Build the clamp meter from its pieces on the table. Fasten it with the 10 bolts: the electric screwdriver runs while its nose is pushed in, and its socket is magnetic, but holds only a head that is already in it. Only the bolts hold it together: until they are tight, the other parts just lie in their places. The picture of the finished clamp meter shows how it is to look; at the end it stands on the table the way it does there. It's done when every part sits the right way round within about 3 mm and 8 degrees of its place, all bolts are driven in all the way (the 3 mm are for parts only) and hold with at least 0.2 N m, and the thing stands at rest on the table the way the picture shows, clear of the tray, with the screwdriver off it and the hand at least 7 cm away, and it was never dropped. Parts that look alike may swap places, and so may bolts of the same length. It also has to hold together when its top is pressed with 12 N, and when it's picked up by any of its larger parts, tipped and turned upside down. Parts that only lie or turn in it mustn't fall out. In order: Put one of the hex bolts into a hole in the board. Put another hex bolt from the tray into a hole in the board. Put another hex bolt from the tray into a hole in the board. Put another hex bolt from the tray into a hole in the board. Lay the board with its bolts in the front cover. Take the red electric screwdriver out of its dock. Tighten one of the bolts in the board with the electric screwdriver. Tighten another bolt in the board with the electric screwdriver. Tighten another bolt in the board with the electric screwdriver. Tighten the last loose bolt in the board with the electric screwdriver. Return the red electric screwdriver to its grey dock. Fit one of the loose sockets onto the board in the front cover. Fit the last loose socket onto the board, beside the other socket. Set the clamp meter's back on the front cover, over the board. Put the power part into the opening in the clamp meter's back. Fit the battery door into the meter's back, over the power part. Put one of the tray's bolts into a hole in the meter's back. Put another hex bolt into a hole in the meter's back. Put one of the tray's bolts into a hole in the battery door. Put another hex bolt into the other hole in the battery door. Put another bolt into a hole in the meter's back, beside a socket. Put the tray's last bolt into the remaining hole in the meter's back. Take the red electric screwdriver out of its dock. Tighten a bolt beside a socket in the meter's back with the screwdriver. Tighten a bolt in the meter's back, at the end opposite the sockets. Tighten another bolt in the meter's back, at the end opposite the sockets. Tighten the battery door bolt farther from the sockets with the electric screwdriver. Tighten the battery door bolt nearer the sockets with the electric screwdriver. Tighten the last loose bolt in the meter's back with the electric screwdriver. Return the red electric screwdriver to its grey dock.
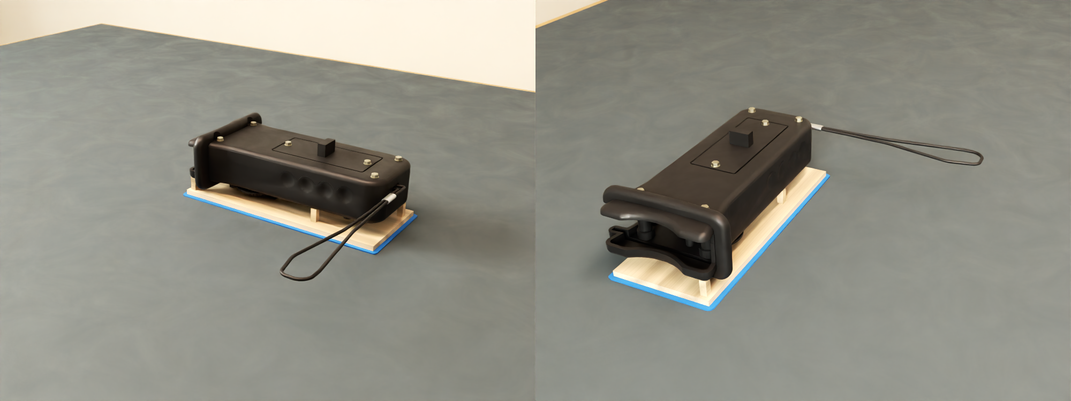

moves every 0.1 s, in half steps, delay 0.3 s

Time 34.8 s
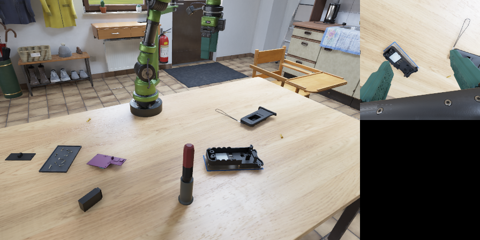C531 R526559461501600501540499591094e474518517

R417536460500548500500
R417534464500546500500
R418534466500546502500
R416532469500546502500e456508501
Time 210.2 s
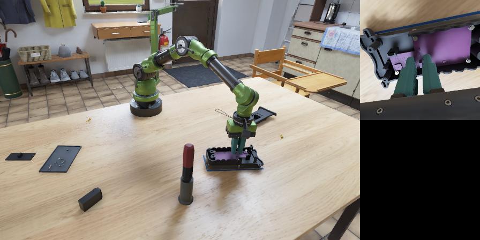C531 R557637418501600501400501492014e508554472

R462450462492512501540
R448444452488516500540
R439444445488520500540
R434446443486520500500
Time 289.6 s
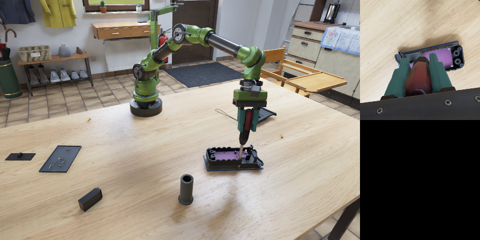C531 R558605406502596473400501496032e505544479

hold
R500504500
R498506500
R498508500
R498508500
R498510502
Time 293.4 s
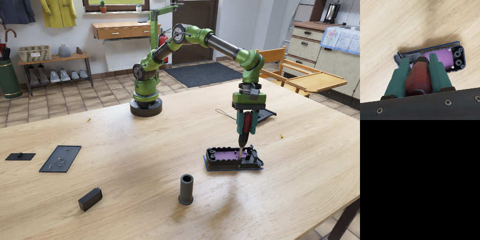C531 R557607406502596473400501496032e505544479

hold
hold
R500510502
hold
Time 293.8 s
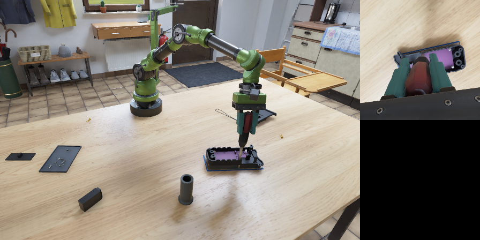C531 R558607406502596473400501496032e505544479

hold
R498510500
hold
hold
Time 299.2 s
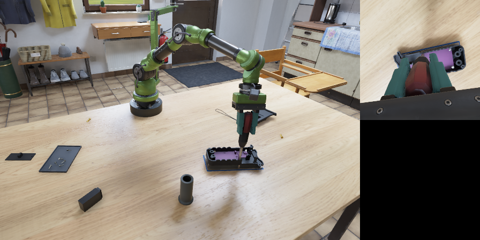C531 R558608406502596473400501496032e505544479

R500486500500490500500
R498452500
R501426504500498500500
R506454513500500500500
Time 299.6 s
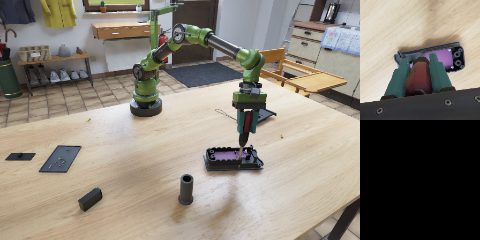C531 R558607406503596473400501493032e505544479

R514492524500502500500
R522508539500504500500
R528508548500504500500
R530508548500504500500
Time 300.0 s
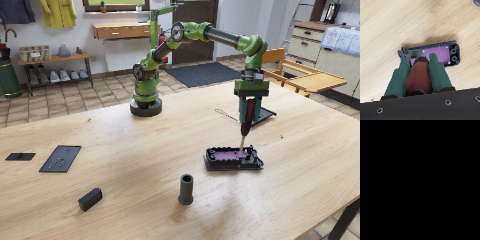C531 R558597408503596474400501492032e503543479

R529508544500504500500
R524506537500504500500
R516504526
R508500513
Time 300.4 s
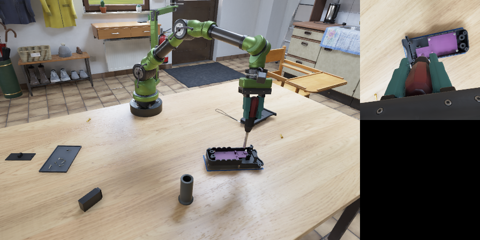C531 R565599418502596473400501495032e505541485

hold
hold
hold
hold
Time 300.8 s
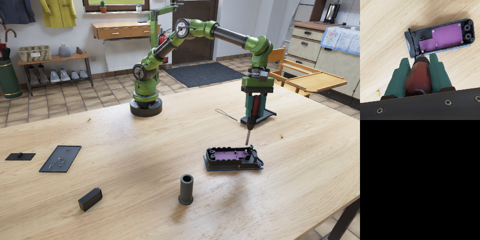C531 R568600422502596473400501496032e507541487

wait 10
R500500498
R500506490
R500512486
R500514490
R502512498
R502510500
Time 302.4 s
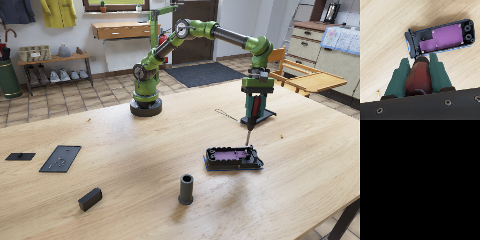C531 R568601421502596473400501496032e507541487

R502506502
hold
hold
hold
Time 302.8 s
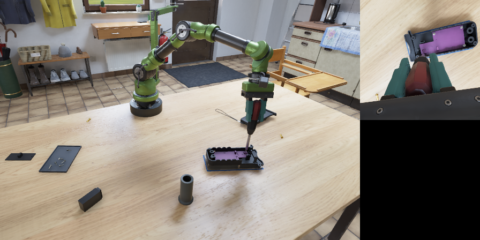C531 R568604420502596473400501496032e508543486

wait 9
R498498500
R498496500
hold
hold
hold
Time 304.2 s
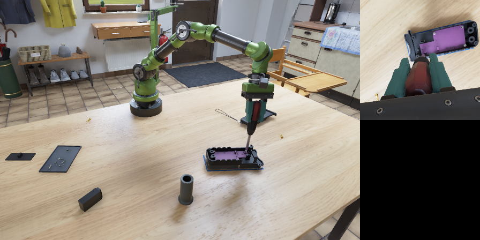C531 R568604420502596473400501496032e508542486

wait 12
R500500500
R498502500
R498502502
R500500502
hold
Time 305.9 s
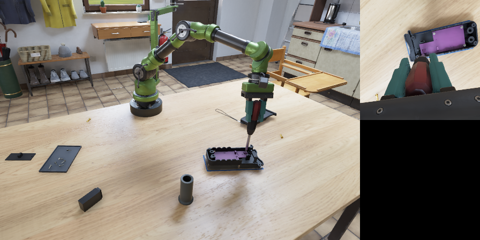C531 R568604420502596473400501496032e508542486

R500500500
R500500500
hold
hold
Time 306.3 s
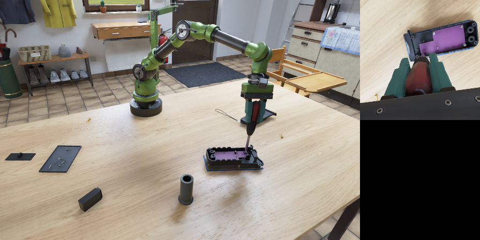C531 R568605420502596473400501496032e508542486

R500500502
R500502502
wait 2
R500504500
R500506500
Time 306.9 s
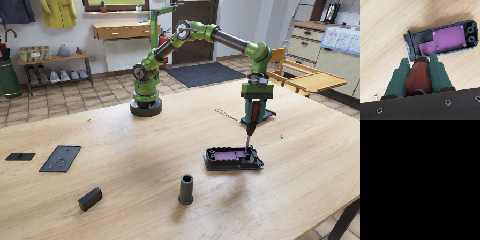C531 R568605420502596473400501496032e508542486

R502508500
R502508500
R500508500
R500510500
R500510500
R500508500
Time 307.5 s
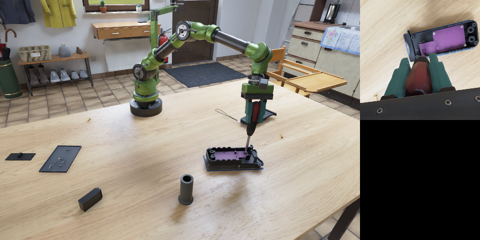C531 R568605420501596473400500496032e508542486

hold
R500508500
hold
hold
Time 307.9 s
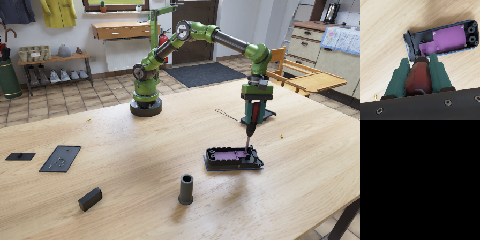C531 R568606420502596473400501496032e508542486

R500508502
R500510502
hold
hold
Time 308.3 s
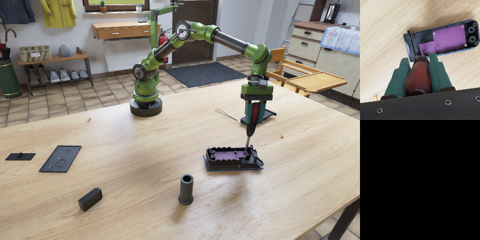C531 R568606420502596473400501496032e508542486

R500510500
hold
hold
R500510500
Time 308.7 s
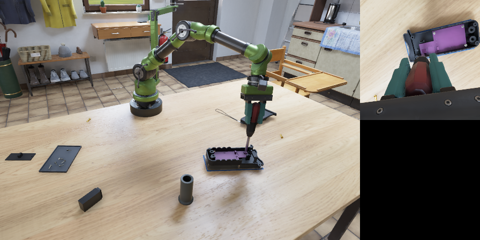C531 R568606420502596473400501496032e508542486

hold
R500510498
hold
R500510500
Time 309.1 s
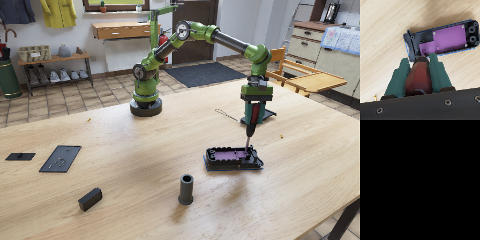C531 R568607420502596473400501496032e508542486

R500510500
R500510500
hold
R500510500
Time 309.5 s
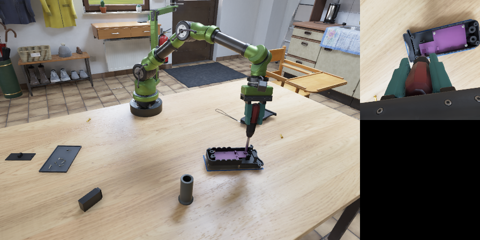C531 R568607420502596473400501496032e508542486

hold
hold
R500510500
R500512500
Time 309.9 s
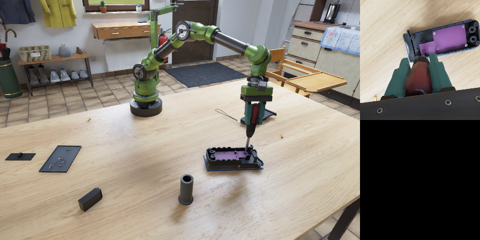C531 R568607420502596473400501496032e508542486

hold
hold
hold
R500512500
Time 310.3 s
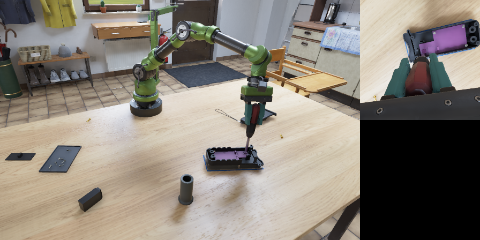C531 R568607420502596473400501496032e508542486

hold
hold
hold
hold
